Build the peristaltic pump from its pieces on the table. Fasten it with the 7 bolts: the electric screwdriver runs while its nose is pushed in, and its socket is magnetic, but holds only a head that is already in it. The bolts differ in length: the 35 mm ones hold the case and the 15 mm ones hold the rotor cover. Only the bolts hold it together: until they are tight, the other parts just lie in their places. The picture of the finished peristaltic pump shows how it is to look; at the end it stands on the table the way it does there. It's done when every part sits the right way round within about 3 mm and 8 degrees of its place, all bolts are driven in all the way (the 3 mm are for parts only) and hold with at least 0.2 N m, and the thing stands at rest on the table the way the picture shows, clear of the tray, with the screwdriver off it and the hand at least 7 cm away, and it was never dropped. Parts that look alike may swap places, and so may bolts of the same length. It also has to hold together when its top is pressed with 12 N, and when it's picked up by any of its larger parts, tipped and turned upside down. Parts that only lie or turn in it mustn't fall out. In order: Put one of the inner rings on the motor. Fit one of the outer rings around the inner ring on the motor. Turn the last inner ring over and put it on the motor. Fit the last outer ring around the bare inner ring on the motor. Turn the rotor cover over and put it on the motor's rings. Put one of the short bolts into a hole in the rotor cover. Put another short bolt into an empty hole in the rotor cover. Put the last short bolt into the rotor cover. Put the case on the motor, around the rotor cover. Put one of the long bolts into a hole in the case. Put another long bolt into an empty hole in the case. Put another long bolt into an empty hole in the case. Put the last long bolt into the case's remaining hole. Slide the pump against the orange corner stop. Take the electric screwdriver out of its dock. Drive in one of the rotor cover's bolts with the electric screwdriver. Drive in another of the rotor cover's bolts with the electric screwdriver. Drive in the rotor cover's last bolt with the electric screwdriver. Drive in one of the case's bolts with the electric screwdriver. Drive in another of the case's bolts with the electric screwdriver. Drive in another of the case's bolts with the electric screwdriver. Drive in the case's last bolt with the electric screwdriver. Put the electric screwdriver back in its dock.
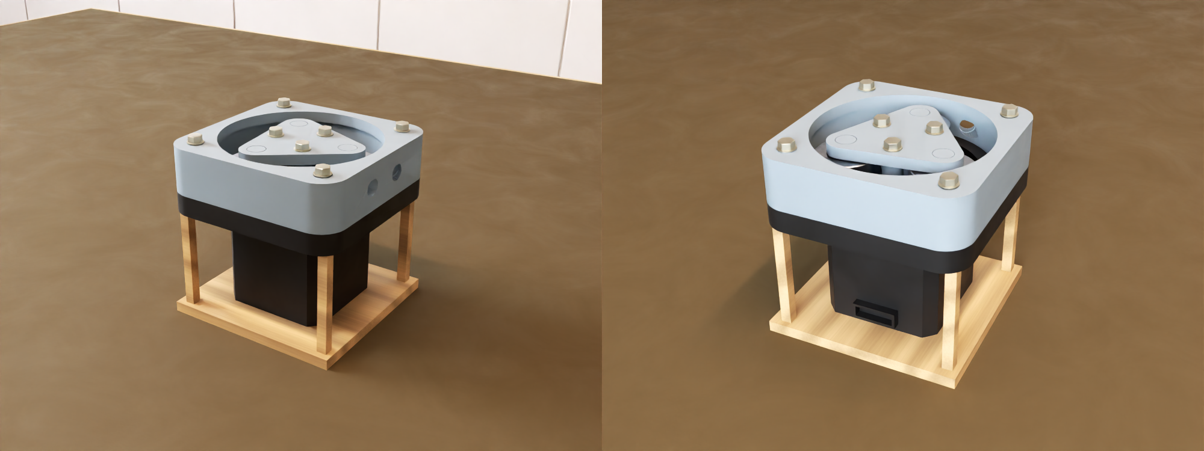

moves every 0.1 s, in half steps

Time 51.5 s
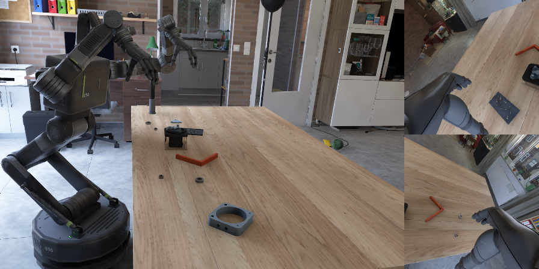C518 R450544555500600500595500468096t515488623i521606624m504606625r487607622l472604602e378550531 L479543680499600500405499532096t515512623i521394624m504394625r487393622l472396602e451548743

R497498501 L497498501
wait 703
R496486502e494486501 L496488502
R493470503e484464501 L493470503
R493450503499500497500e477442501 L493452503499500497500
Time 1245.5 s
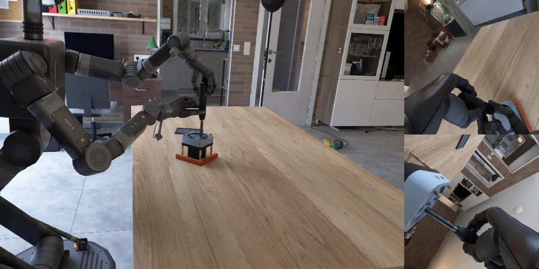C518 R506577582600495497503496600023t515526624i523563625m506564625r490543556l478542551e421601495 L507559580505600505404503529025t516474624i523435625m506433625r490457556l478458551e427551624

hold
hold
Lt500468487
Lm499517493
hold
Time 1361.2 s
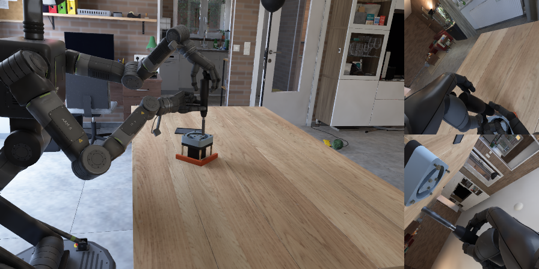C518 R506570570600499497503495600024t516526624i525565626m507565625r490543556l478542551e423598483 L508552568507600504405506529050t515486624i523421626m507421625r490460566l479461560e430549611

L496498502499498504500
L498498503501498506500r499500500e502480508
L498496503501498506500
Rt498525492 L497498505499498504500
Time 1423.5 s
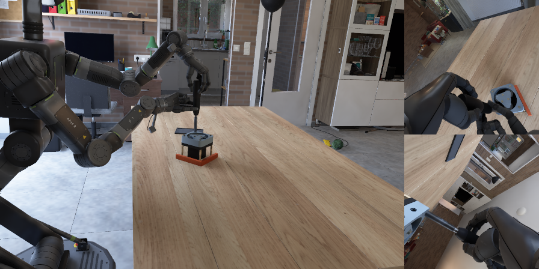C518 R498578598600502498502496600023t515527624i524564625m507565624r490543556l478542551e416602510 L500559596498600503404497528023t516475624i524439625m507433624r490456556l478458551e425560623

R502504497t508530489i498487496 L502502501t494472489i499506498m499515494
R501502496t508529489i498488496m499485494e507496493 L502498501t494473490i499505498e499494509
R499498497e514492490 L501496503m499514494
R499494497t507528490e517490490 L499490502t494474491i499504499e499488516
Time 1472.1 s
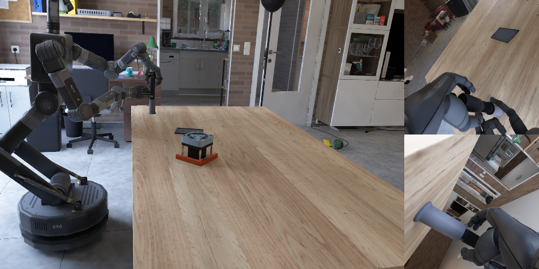C518 R426601765600504500500496600050t515515624i524579626m506580625r490542560l478540554e347610670 L428582763495600503404494527053t515488624i524421626m507418625r490458560l479461554e353571809

Rr500497504 Li500497500r500502505l500500502
Rr500499505l500500503 Lr500502504l500500502
Lr500500503
Rl500500502 Lr500499503l500500502
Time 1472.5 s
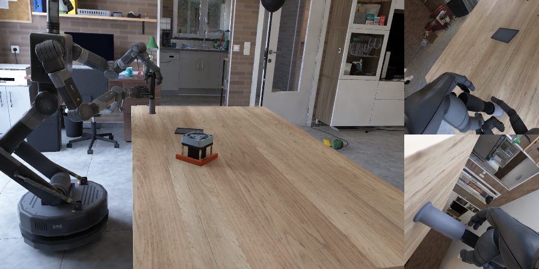C518 R426601765600504500500496600052t515513624i524580626m506580625r490540565l478539559e347610670 L428582763495600503404495527057t515489624i524418626m506417625r490461564l479461557e353571809

Lr500499503
Lr500499504l500500502
R497498498t500501500 L497496498
R494498498 L497490498
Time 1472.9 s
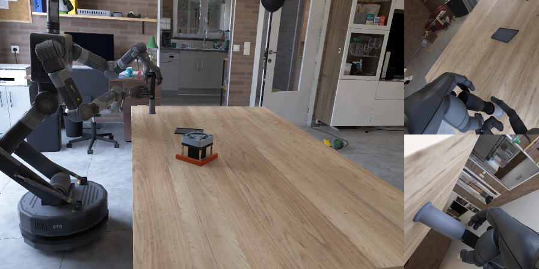C518 R426601765600504500500496600052t515513624i524580626m506580625r490540566l478539560e347610670 L428582763495600503404494527057t515489624i524418626m506417625r490460568l478461560e353571809

R487496498 L497480498
R475492497 L499464497r500500499
R462488495 L501450496r500500498
R452488496 L501444496
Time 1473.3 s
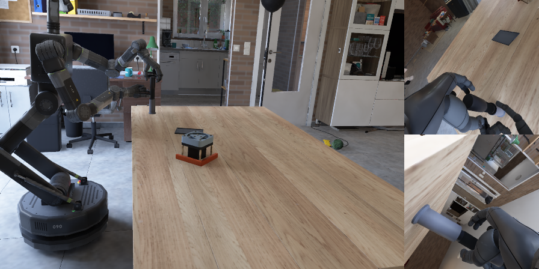C518 R421600765600504500500496600052t515513624i524580626m506580625r490540566l478539560e345611669 L428576763495600503404494527057t515489624i524418626m506417625r490459567l478461560e355568808

R446486497 L502442494
R448486498e476508496 L502444494
R455488498 L503450495
R465494498 L501462498
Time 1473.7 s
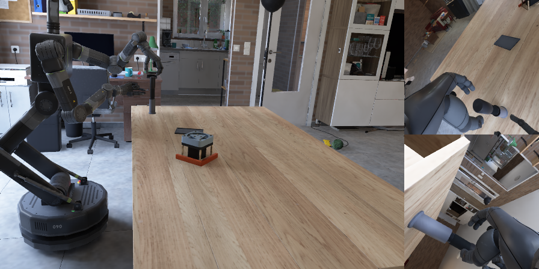C518 R411598765600504500500496600052t515513624i524580626m506580625r490540566l478539560e340613669 L428565763495600503404494527057t515489624i524418626m506417625r490459567l478461560e360562807

R480496498 L501476498
R488496499
hold
hold
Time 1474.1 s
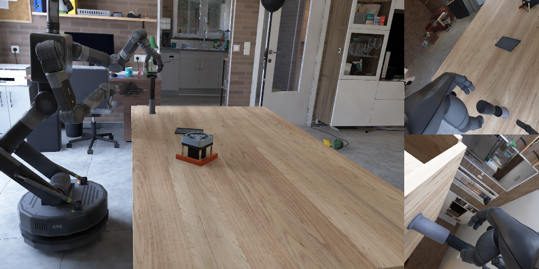C518 R408598765600504500500496600052t515513624i524580626m506580625r490540566l478539560e338613669 L429562763495600503404494527057t515489624i524418626m506417625r490459567l478461560e361560806

hold
hold
hold
hold
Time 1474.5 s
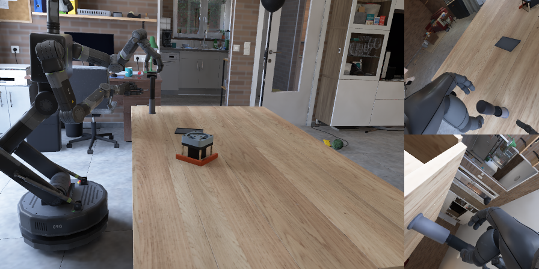C518 R408598765600504500500496600052t515513624i524580626m506580625r490540566l478539560e338613669 L429562763495600503404495527057t515489624i524418626m506417625r490459567l478461560e361560806

hold
hold
hold
hold
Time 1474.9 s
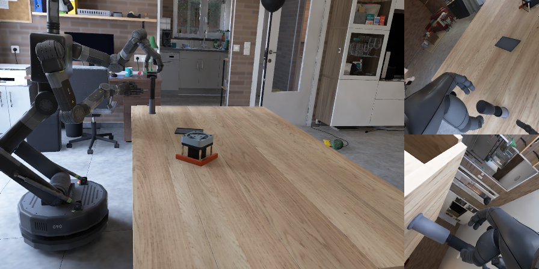C518 R408598765600504500500496600052t515513624i524580626m506580625r490540566l478539560e338613669 L429562763495600503404495527057t515489624i524418626m506417625r490459567l478461560e361560806

done
